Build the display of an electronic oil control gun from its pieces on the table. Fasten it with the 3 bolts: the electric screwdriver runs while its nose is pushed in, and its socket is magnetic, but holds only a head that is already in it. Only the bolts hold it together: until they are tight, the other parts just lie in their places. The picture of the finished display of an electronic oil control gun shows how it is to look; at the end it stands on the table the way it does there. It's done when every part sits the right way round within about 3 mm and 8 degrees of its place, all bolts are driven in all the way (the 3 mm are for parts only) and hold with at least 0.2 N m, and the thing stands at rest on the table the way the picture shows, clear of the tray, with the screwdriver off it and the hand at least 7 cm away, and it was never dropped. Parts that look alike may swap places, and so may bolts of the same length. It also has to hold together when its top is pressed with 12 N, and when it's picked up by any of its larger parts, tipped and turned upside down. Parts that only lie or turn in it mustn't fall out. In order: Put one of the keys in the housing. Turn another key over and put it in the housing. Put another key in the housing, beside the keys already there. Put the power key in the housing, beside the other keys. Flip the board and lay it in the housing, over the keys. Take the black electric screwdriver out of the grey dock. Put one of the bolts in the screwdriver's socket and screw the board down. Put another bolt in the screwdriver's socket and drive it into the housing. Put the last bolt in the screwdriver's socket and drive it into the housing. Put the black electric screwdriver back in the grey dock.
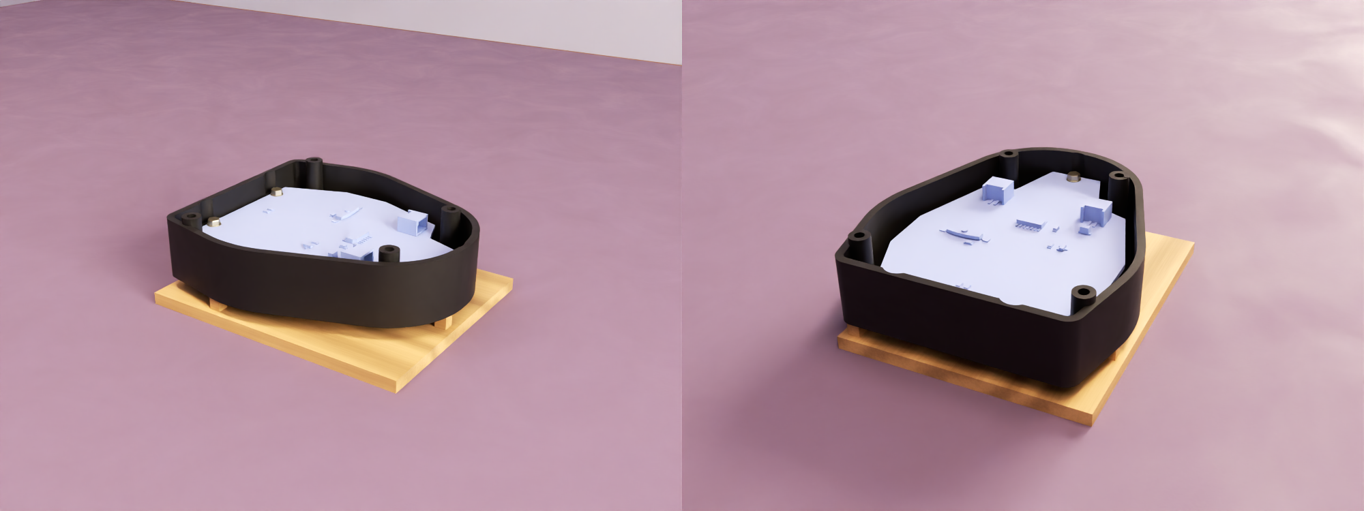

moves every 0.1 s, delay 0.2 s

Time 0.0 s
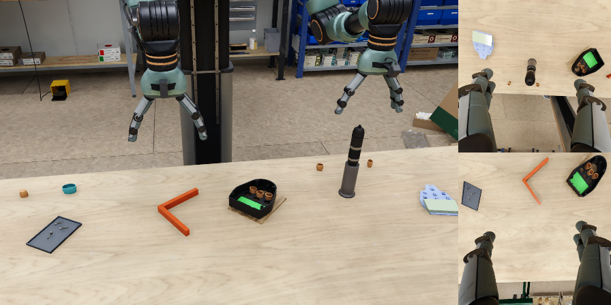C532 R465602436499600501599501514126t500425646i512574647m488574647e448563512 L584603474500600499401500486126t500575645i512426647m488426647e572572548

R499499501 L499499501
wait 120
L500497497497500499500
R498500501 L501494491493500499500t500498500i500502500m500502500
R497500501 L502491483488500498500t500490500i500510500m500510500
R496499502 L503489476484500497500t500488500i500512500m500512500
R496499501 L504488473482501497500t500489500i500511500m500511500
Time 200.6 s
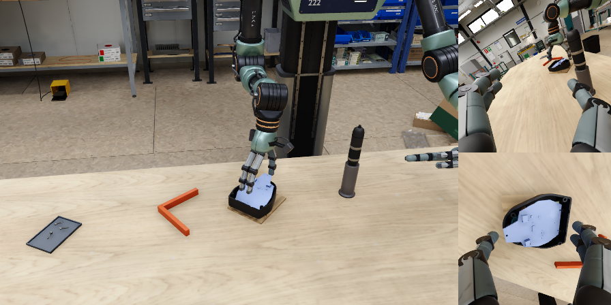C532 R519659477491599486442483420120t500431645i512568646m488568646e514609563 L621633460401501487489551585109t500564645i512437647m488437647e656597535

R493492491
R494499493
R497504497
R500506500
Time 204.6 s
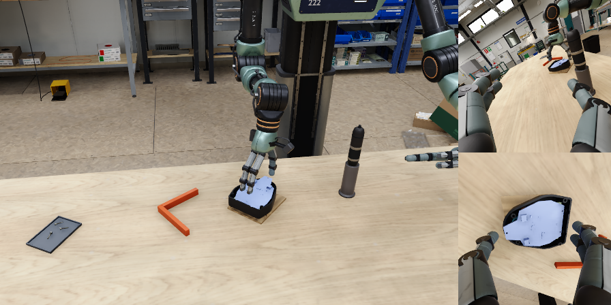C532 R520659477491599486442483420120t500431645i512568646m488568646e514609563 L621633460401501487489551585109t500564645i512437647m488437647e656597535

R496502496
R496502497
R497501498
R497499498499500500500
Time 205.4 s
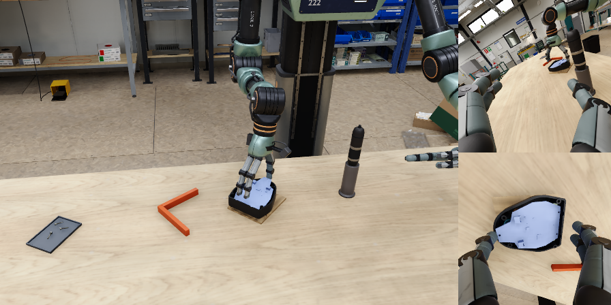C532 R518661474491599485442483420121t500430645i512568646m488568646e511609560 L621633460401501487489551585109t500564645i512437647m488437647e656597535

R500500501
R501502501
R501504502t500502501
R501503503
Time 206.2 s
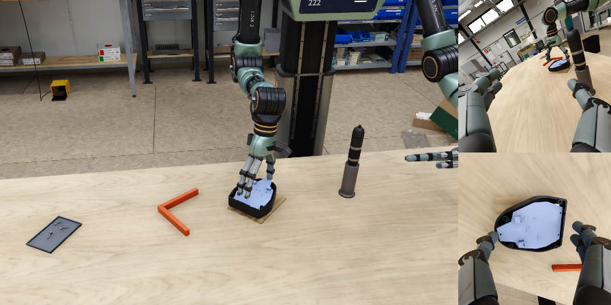C532 R518661474491599485442483420120t500431646i512568646m488568646e512609561 L621633460401501487489551585109t500564645i512437647m488437647e656597535

hold
hold
hold
R500499500
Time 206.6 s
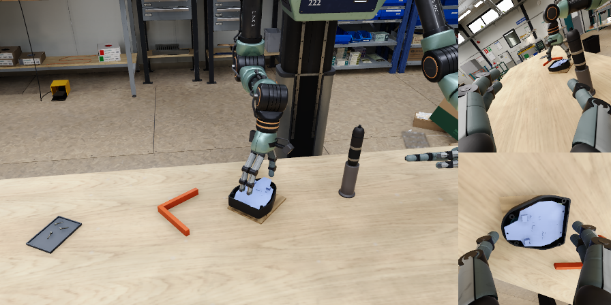C532 R520660476491599485442483420120t500431645i512568646m488568646e514609563 L621632460401501487489551585109t500564645i512437647m488437647e656597535

hold
hold
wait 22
R498501499
R496503496
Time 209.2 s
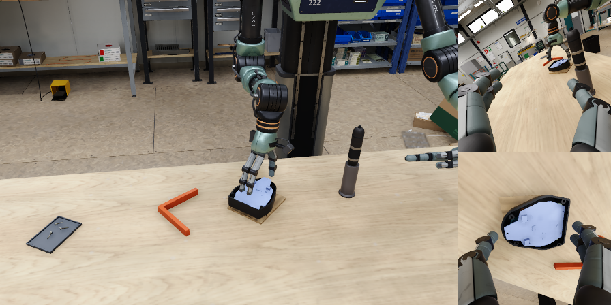C532 R520660476491599485442483420120t500431645i512568646m488568646e514609563 L621633460401501487489551585109t500564645i512437647m488437647e656597535

R495503494
R495503496
R497501498
R499497499500500500500
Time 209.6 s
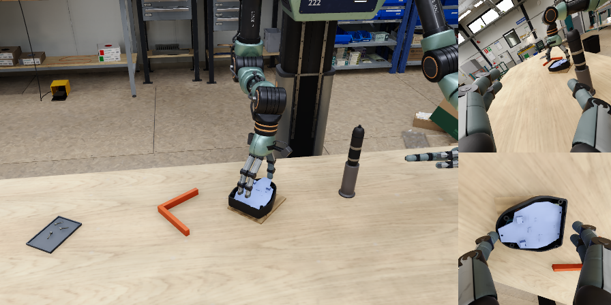C532 R518661474491599485442483420120t500431645i512568646m488568646e512609561 L621633460401501487489551585109t500564645i512437647m488437647e656597535

R499495500t500501501
R499494500
R499497501
R499501501
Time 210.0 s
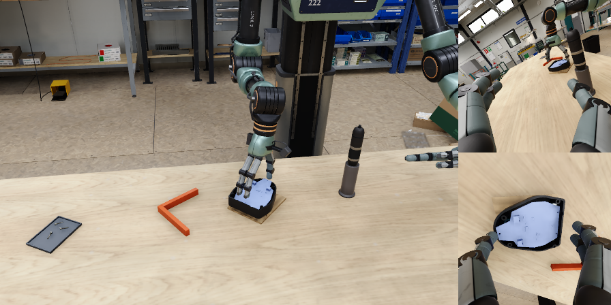C532 R518660474491599486442483420121t500430645i512568646m488568646e511609560 L621633460401501487489551585109t500564645i512437647m488437647e656597535

R500503502
R500504502
R501502503
R503500505
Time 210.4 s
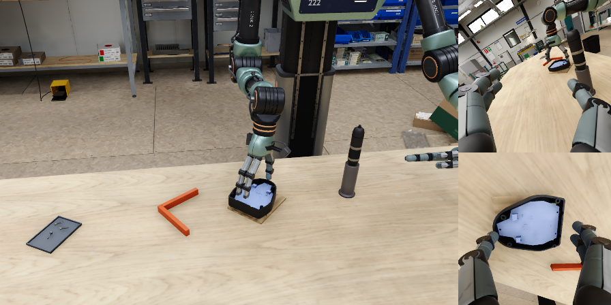C532 R517661474491599486442483420120t500431646i512568646m488568646e511609560 L621633460401501487489551585109t500564645i512437647m488437647e656597535

R504497507
R504494508
R503495507
R502497503
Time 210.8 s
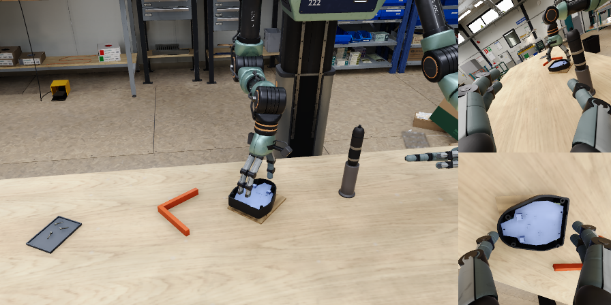C532 R519661476491599485442483420120t500431646i512568646m488568646e513609562 L621633460401501487489551585109t500564645i512437647m488437647e656597535

hold
hold
hold
hold
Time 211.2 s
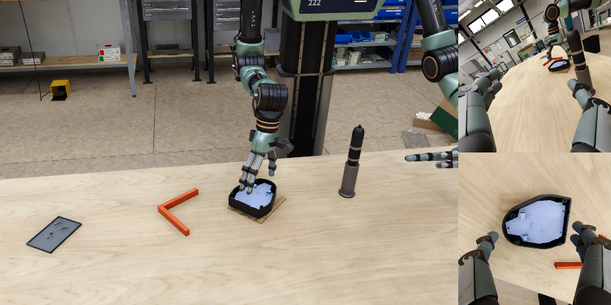C532 R520660477491599486442483420120t500431646i512568646m488568646e514609563 L621633460401501487489551585109t500564645i512437647m488437647e656597535

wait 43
R500498501 L502500506502499500500
R500496500 L506502513504498501500t500499500
R500494500 L513504522508497502500t500490500i500509500m500509500
R500493501 L519505529511496503500t500488500i500511500m500511500
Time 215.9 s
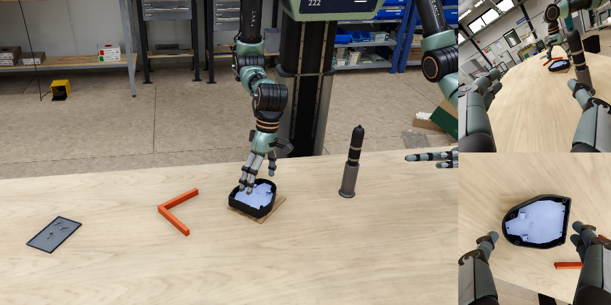C532 R519660477491599486442483420120t500431646i512568646m488568646e514609563 L621633461401501486488550586109t500564645i512437647m488437647e656597537

R500491501 L524507535513495504500t500490500i500511500m500511500
R500489501 L525508537514495504500t500494500i500504500m500504500
R499489500 L526508538515495504500t500496500i500505500m500504500
R499491500 L526508537514495504500t500505500i500502500m500502500
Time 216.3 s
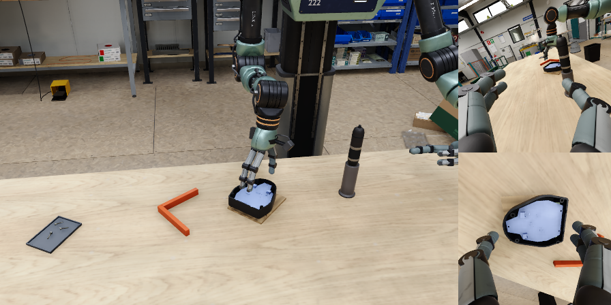C532 R520657476491599486442483420120t500431646i512568646m488568646e514609562 L629635472402500480482536592089t500553645i512447647m488447647e661602551

R499491500 L525509537514495504500t500501501i500506500m500506500
R499492500 L524508535514495503500t500498501i500506500m500507500
R499494501 L519506528511496503500t500495500i500506500
R500496500 L513505521508497502500t500495500
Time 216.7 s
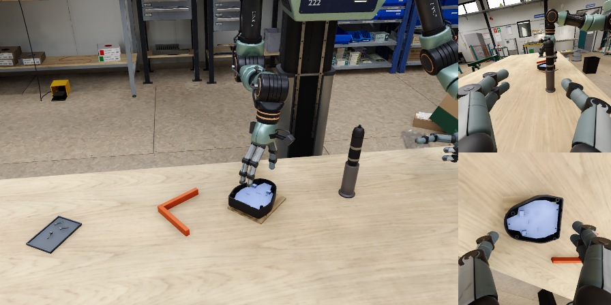C532 R520653476491599485442483420120t500431646i512568646m488568646e514609561 L641639488404500473473514595086t500554646i512451647m488451647e669601567

R500498500 L506503511504499501500t500499499i500497500m500497500
L502501505m500496500
hold
hold
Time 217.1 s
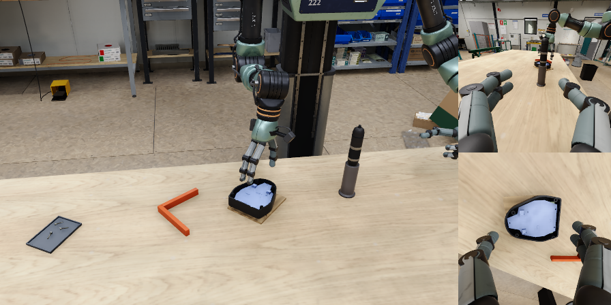C532 R520651476491599486442483420120t500431646i512568646m488568646e514609561 L647642497405501468468501595076t500549646i512456647m488456647e673600576

hold
hold
R499499501 B500493500
B500480500
B500465500
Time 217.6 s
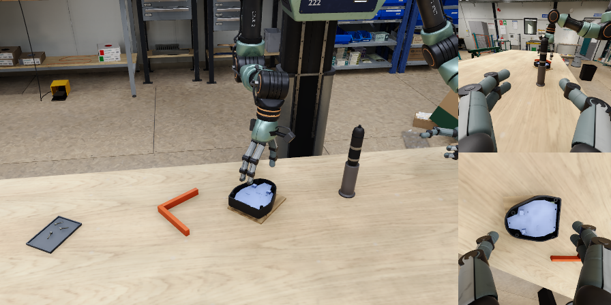C532 R520651476491599486442483420120t500431646i512568646m488568646e514609561 L647642497405500469469501595080t500549645i512453647m488453647e673600576

B500453500
B501445500
L497498500500500500500 B501441500
B501442500
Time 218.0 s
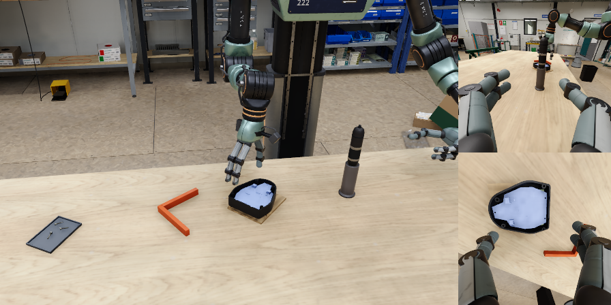C532 R507651474491599486442483420120t500431646i512568646m488568646e500609559 L634642495405500469469501595080t500549645i512453647m488452647e659600574

L502500501 B500448500
B500459500
B500472500
B500487500
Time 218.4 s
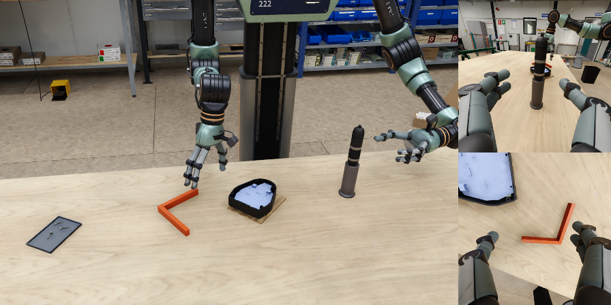C532 R482651470492599486442484420120t500431646i512568646m488568646e476609555 L609642491405500469469501595080t500549645i512453647m488452647e635600570

hold
hold
hold
hold
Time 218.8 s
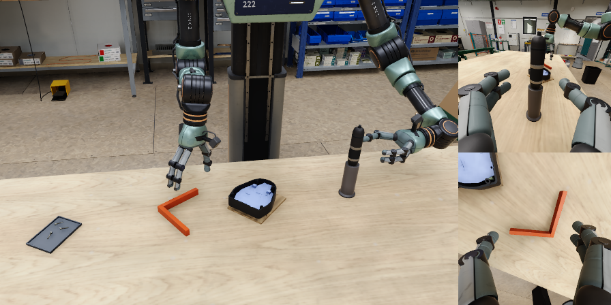C532 R474651470492599486442484420120t500431646i512568646m488568646e469609554 L601642490405500469469501595080t500549645i512453647m488452647e628600569

hold
hold
hold
hold
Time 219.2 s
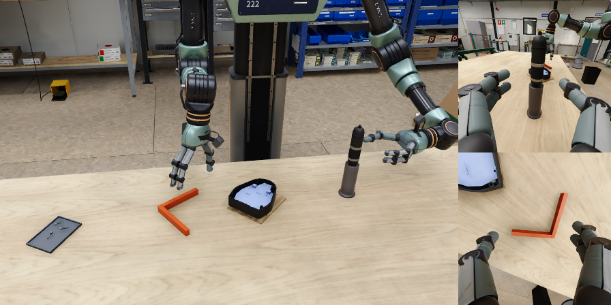C532 R475651470491599486442483420120t500431646i512568646m488568646e469609554 L602642490405500469469501595080t500549645i512453647m488452647e628600569

hold
hold
hold
hold
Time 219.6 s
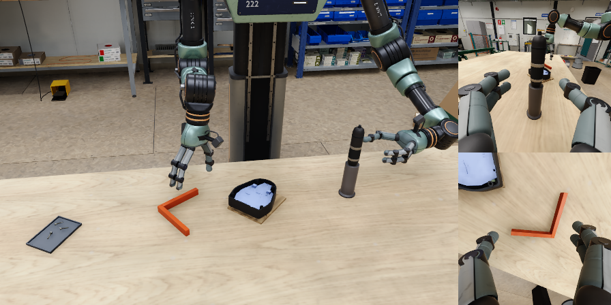C532 R475651470491599486442483420120t500431646i512568646m488568646e469609554 L602642490405500469469501595080t500549645i512453647m488452647e628600569

hold
hold
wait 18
L496499500t500491500i500507500m500507500
L488499499t500487500i500512500m500512500
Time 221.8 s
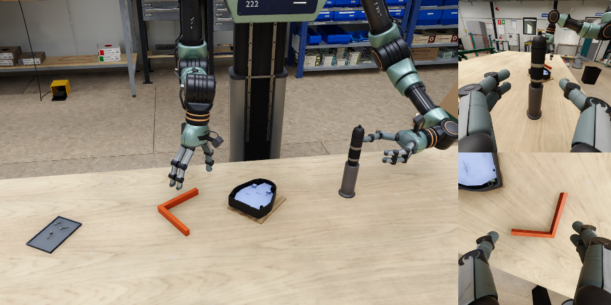C532 R475651470491599486442483420120t500431646i512568646m488568646e469609554 L602642490405500469469501595080t500549645i512453647m488452647e628600569

L481499498t500488500i500512500m500512500
L478497497t500489500i500512500m500512500
L478498497t500498500i500502500m500502500
L481499498t500494499i500505499m500505499
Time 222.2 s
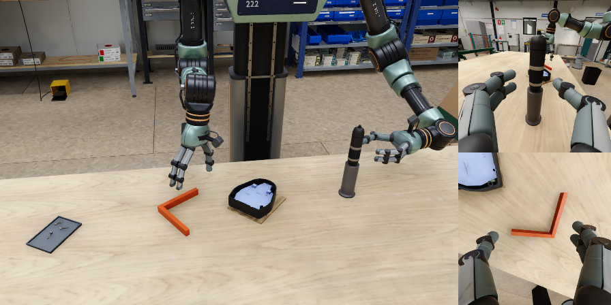C532 R475651470491599486442483420120t500431646i512568646m488568646e469609554 L597642489405500469469501595057t500537645i512463647m488463647e626601570

L484499497t500494499i500505499m500505499
L486499497
L489500498t500495500i500504500m500504500
L494500499t500502501i500500501m500500501
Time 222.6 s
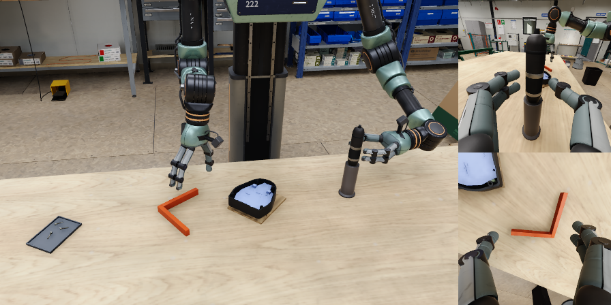C532 R475651470491599486442483420120t500431646i512568646m488568646e469609554 L589642488405500469469501595043t500530645i512470646m488470646e622603571

hold
hold
Lt500501500
hold
hold
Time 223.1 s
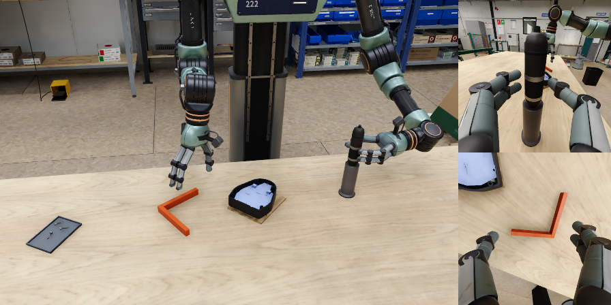C532 R475651470491599486442483420120t500431646i512568646m488568646e469609554 L587642487405500469469501595044t500531646i512470647m488470647e620603571

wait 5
L499500501
L498500500
hold
hold
Lt500496500i500505500m500505500
Lt500495500i500506500m500506500
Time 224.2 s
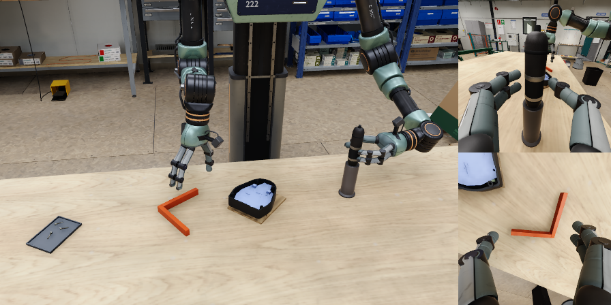C532 R475651470491599486442483420120t500431646i512568646m488568646e469609554 L587642487405500469469501595044t500531645i512470647m488470647e620603571

Lt500495500i500506500m500506500
Lt500495500i500506500m500506500
Lt500495500i500506500m500506500
Lt500495500i500506500m500506500
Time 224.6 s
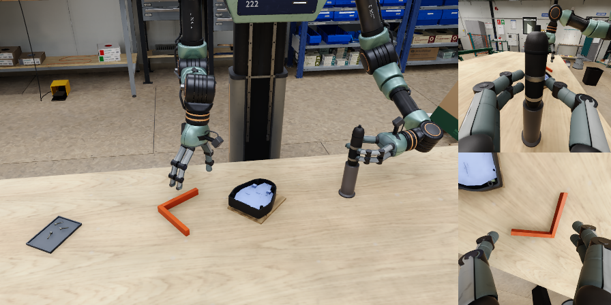C532 R475651470491599486442483420120t500431646i512568646m488568646e469609554 L587642487405500469469501595033t500526645i512476647m488476647e620603571

Lt500499499i500502499m500502499
Lt500489496i500509497m500510497
Lt500478491i500517493m500518493
Lt500471486i500523490m500523490
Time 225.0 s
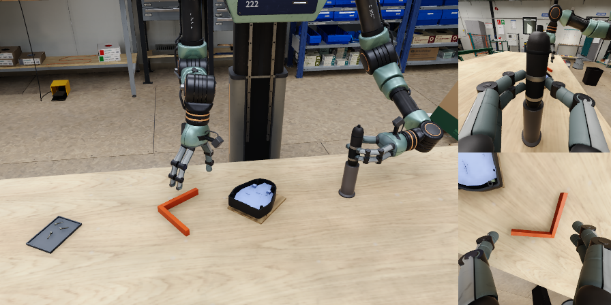C532 R475651470491599486442483420120t500431646i512568646m488568646e469609554 L587642487405500469469501595028t500524646i512479647m488479647e620603571

Lt500472487i500522491
Lt500472487m500523491
Li500522491
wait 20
Lm500523490
hold
hold
hold
hold
hold
hold
hold
hold
hold
hold
hold
hold
hold
hold
hold
hold
hold
hold
hold
Li500522492
hold
hold
hold
hold
hold
hold
hold
hold
hold
hold
Rt500498500i500501500m500502500
Rt500496500i500504500m500504500
Rt500496500i500503501m500503501
Rt500496500i500503501m500502501
Ri500502500m500502500
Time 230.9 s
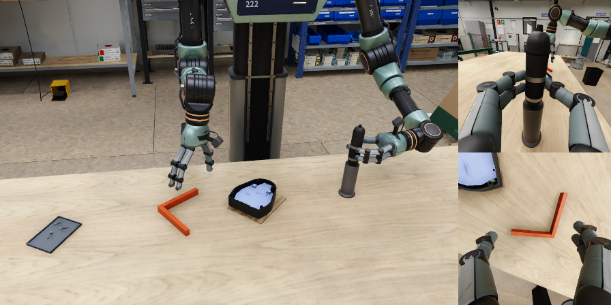C532 R475651470491599486442483420126t500427646i512572646m488572646e469609554 L587642487405500469469501595024t500522645i512481646m488480646e620603571

Ri500502500m500502500
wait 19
R498499500 L500498501
R492499497501499500500 L500493502
R484500494502497499500t500504500i500495500m500496500 L501486502
R475502490502496498500t500512500i500488500m500488500 L500480502
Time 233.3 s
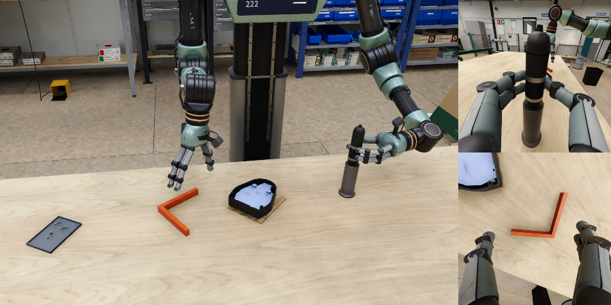C532 R475651470491599486442483420126t500425646i512574647m488574647e469609554 L587642487405500469469501595024t500522645i512481646m488480646e620603571

R466503487503495498500 L499475502
R462503485504494498500t500510499i500490499m500490499 L498470502
R460504483505493497500t500507499i500490499m500490499 L498465502
R460504482504493497500t500506500i500489500m500489500 L499461501
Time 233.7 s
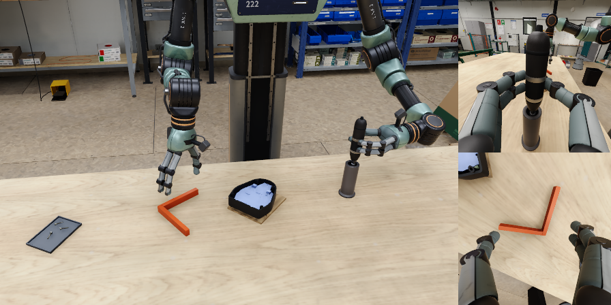C532 R465652465494599489447487416112t500435646i512564647m488564647e454608548 L587635487405500469469501595024t500522645i512481646m488480646e622602575

R461503482504493498500t500506500i500488500m500488500 L500462500
R462503484504494498500t500506500i500488498m500487498 L500465501
R465503486503495498500t500507500i500488494m500488494 L500470501
R473501490502496498500t500508500i500487488m500487488 L500478501
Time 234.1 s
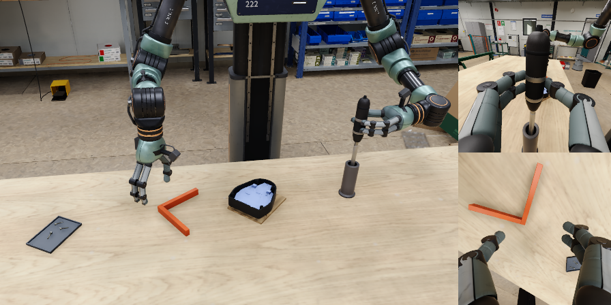C532 R448654458498600495455495411092t500443646i512551647m488551647e436601538 L587620487405501469469501595024t500522645i512481646m488480646e629597581

R481499493502497499500t500509499i500488486m500488486 L499485500
R490499497t500509495i500489490m500489490 L499492500
Rt500509491i500490495m500490495 L500497501
Rt500510489i500490499m500491499
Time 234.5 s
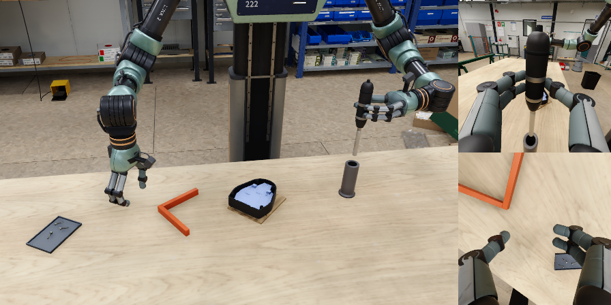C532 R436655453501600500461501408065t500452645i512534636m488534635e430596531 L586610487405501469469501595024t500522645i512481646m488480646e635593583

Rt500512489i500488500m500488500
Rt500510492i500488500m500488500
Rt500508496i500493500m500489500 B500497500
Rt500506499i500494500m500494500 B500489500
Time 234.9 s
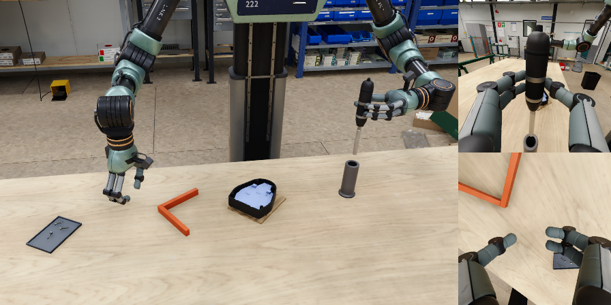C532 R435655452501600500461500408039t500466634i512522631m488522631e430595531 L587609487405500469469501595024t500522645i512481646m488480646e635593583

Rt500505500m500497500 B500476500
Rt500510500 B501462499
Rt500503499i500498499m500498499 B501450499
Rt500507497i500494497m500494497 B501442499
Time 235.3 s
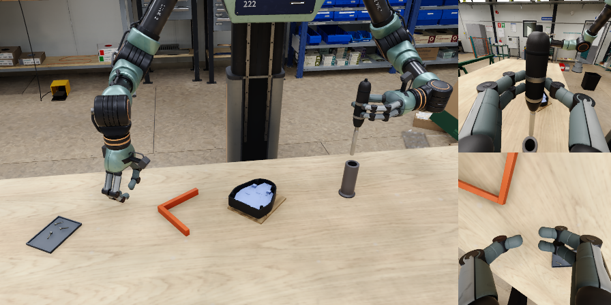C532 R432654452500600500461500408021t500475630i512513631m488512631e425595531 L583610487405500469469501595024t500522645i512481646m488480646e630593582

Rt500511493i500490494m500490494 B500438499
Rt500514493i500489494m500489494 B500437498
Rt500510496i500493497m500494497 B500441498
Rt500499506i500508505m500508505 B501447499
